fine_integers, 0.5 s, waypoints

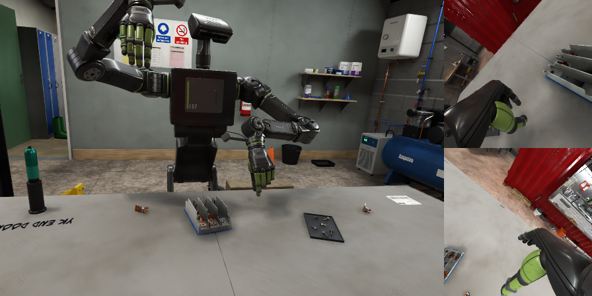R 515 -216 468, 0 0 -100, 100 0 0, 96, tips 15 -12 123, 21 106 124, 4 106 125, -13 107 122, -28 104 102. L 461 135 88, 4 9 -100, -100 7 -3, 13, tips 15 -27 125, 15 -66 126, 7 -44 74, -10 -40 66, -21 -39 60. Base. Camera 1237 -176 441, -94 22 -25, 21 98 6
51518,-21598,46849,-22148,-22211,1,9600,1494,-1195,12309,2112,10564,12424,394,10617,12530,-1255,10667,12163,-2816,10435,10223,46129,13488,8810,-20812,22302,612,1305,1533,-2705,12456,1537,-6602,12569,667,-4419,7398,-966,-4041,6577,-2101,-3907,5971,0,0,0

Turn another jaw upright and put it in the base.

51507,-21472,46887,-22155,-22211,6,9600,1493,-1193,12310,2112,10562,12425,394,10616,12531,-1256,10666,12164,-2816,10434,10224,47750,33880,7418,-16304,24425,1260,1300,1548,-2729,12457,1530,-6618,12568,665,-4416,7405,-973,-4039,6549,-2151,-3891,5890,-6,22,4
